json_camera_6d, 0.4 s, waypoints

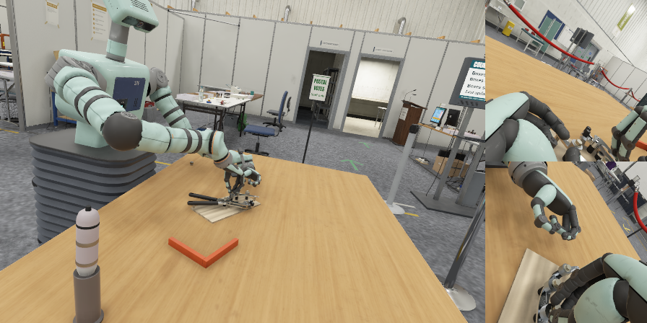R -38 102 979, -15 94 30, 90 0 43, 2, tips 12 33 104, 20 47 105, 5 48 105. L 14 83 1058, -47 38 -80, -88 -26 39, 5, tips 15 -27 91, 15 -52 92, 6 -36 62. Base. Camera 449, 14 -94 -30
{"right": {"position": [-0.038, 0.102, 0.979], "rotation": [-0.404, -0.330, 0.853, 0.903, 0.005, 0.429], "gripper": 0.002, "thumb": [0.012, 0.033, 0.104], "index": [0.020, 0.047, 0.105], "middle": [0.005, 0.048, 0.105]}, "left": {"position": [0.014, 0.083, 1.058], "rotation": [0.059, -0.890, -0.453, -0.882, -0.259, 0.393], "gripper": 0.005, "thumb": [0.015, -0.027, 0.091], "index": [0.015, -0.052, 0.092], "middle": [0.006, -0.036, 0.062]}, "base": [0.000, 0.000, 0.000]}

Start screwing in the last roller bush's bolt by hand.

{"right": {"position": [-0.038, 0.103, 0.981], "rotation": [0.353, -0.238, 0.905, 0.925, 0.236, -0.299], "gripper": 0.000, "thumb": [0.013, 0.035, 0.103], "index": [0.019, 0.046, 0.104], "middle": [0.005, 0.046, 0.104]}, "left": {"position": [0.014, 0.083, 1.058], "rotation": [0.059, -0.889, -0.453, -0.883, -0.259, 0.393], "gripper": 0.005, "thumb": [0.015, -0.027, 0.091], "index": [0.015, -0.052, 0.092], "middle": [0.006, -0.036, 0.062]}, "base": [0.000, 0.000, 0.000]}
